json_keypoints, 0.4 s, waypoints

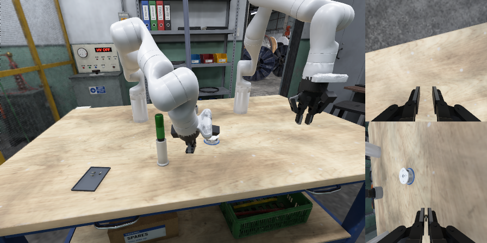R 539 -102 91, -57 25 -78, 76 -19 -62, 6. L 579 300 171, 0 0 -100, -24 -97 0, 24. Camera 1072 -216 415, -91 13 -40, 16 99 -2
{"right": {"points": [607.9, -132.4, 185.0, 529.5, -99.5, 99.4, 549.2, -104.5, 83.3]}, "left": {"points": [579.2, 300.0, 290.8, 574.1, 279.0, 170.8, 584.5, 321.8, 170.9]}}

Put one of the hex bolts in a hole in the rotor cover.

{"right": {"points": [571.6, -97.9, 180.2, 487.0, -66.3, 100.5, 502.6, -59.8, 89.1]}, "left": {"points": [579.0, 300.0, 291.3, 573.9, 279.0, 171.3, 584.4, 321.8, 171.4]}}
